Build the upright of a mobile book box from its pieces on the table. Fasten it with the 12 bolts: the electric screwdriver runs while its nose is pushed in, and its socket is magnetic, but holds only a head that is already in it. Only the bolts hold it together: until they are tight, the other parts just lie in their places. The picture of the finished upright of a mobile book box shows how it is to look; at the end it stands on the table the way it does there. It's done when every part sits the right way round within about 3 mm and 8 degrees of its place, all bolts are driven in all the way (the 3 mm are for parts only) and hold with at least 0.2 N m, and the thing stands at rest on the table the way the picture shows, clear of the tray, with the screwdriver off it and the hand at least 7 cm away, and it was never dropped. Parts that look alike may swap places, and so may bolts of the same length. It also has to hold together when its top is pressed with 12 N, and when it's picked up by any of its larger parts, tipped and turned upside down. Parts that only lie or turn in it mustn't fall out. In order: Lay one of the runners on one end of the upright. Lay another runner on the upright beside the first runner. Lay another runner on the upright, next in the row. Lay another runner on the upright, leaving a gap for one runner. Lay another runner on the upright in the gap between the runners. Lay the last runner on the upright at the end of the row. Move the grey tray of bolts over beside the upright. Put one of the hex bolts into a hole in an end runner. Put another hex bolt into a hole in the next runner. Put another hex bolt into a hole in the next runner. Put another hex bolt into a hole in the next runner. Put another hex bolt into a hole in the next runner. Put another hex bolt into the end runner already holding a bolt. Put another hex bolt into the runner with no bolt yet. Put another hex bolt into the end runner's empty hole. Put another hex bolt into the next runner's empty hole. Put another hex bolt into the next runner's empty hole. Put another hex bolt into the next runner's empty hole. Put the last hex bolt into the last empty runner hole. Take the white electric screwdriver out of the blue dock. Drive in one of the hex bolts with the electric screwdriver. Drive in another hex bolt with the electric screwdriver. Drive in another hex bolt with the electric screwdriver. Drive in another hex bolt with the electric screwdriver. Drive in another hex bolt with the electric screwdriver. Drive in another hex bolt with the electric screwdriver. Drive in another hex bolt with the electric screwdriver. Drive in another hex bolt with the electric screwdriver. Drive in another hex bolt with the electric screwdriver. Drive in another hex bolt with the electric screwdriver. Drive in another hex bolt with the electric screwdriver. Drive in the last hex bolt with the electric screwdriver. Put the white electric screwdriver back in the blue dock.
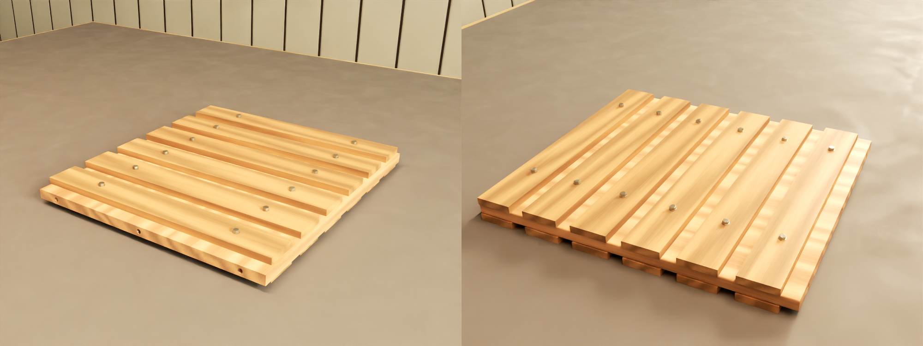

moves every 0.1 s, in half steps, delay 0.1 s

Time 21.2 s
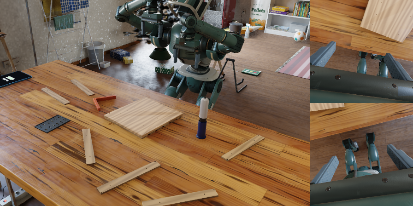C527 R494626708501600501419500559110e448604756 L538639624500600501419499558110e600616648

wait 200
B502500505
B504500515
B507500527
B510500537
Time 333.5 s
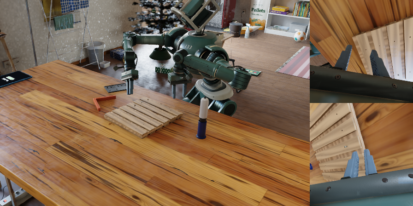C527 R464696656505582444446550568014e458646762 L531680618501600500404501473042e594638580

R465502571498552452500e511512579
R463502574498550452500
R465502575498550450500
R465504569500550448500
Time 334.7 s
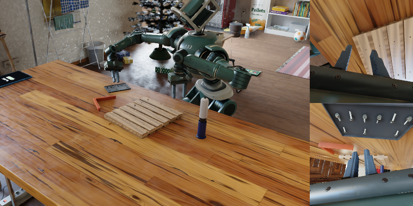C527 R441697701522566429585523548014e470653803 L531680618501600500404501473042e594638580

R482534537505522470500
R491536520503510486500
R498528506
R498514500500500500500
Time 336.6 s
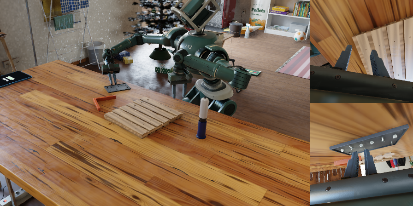C527 R436704710525563427595500532014e472656805 L531680618501600500404501473042e594638580

R506510502
R504514502
R500514502
R500510502
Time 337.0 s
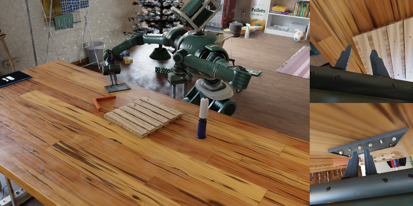C527 R437706710524563426595500531014e473656806 L531680618501600500404501473042e594638580

R500508500
R500506498
R500504498
hold
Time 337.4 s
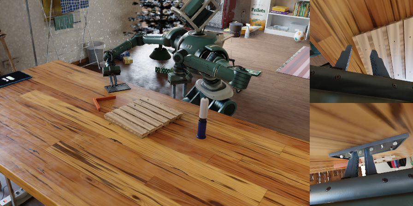C527 R437708710524563426595500531014e473657806 L531680618501600500404501473042e594638580

R502504500500500500486
hold
hold
hold
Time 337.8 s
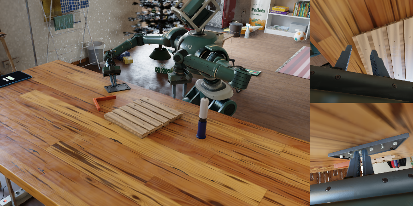C527 R437708710524563426595501531006e473657806 L531680618501600500404501473042e594638580

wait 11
R500502502
R500488500
R502468498e500480504
R507448482499490514500
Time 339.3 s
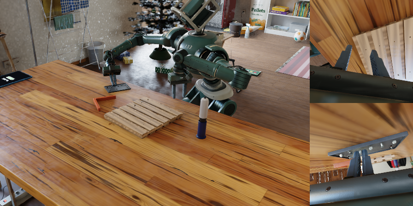C527 R438706710524563426595500531006e473657806 L531680618501600500404501473042e594638580

R512442462497478530500
R519458439496468542500
R525480423496460552500
R528494417496456556500
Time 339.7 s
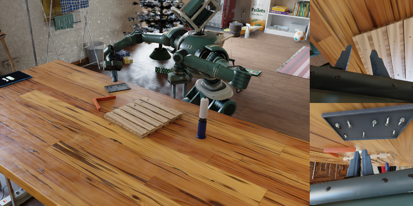C527 R441697700522567429585523548006e470653803 L531680618501600500404501473042e594638580

R528496419496454556500
R525496421498454554500
R525498421500454554500e473484437
R527498421500452554500 Le502496500
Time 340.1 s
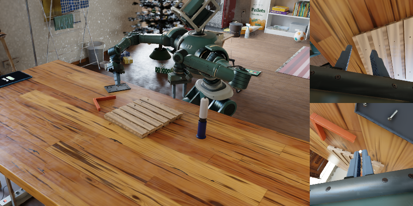C527 R447696683516574434547553571006e464652792 L531680618501600500404501473042e594638580

R529496421500450552500
R527496421502450552500
R525498421504450550500
R526496419504450548500
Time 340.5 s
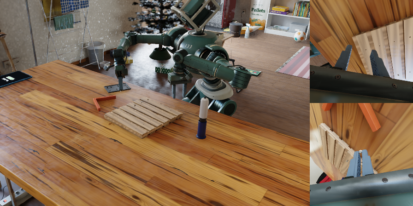C527 R453696666509579440494561579006e459648775 L531680618501600500404501473042e595637581

R526496417506448548500
R528496417506446548500
R528496417508446546500
R526498419508446546500
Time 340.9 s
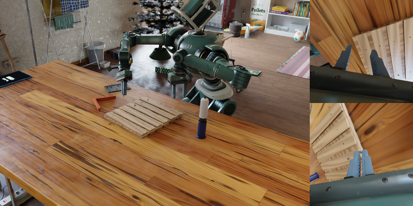C527 R458695647503584446443546568006e458644755 L531680618501600500404501473042e595637581

R525498421508446544500
R525506433510450538500
R520516445509458532500
R514524463505474520500
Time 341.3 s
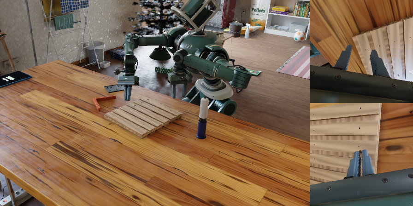C527 R463696632496588452411519542006e463642735 L531680618501600500404501473042e595637581

R507528482502488510500
R502522494
R500512500
R500506500
